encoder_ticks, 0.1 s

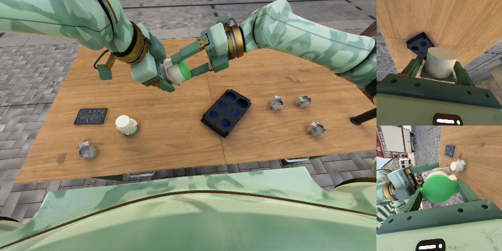R joints 84 48 -76 115 131 -47 43, 441 -20 334, 0 90 -43, 34 -40 -85, 82. L joints 118 35 -100 125 100 -68 28, 439 29 314, 34 -40 -85, 94 14 31, 77. Torso joints 318. Base. Camera 137 -6 574, 45 -4 -89, -9 -100 0
3007,2595,1185,3354,3540,1510,2534,82,3386,2447,907,3471,3191,1275,2371,77,318,0,0,2048

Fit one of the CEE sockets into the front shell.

3004,2599,1189,3354,3547,1507,2529,72,3387,2447,907,3471,3191,1275,2371,77,318,0,0,2048
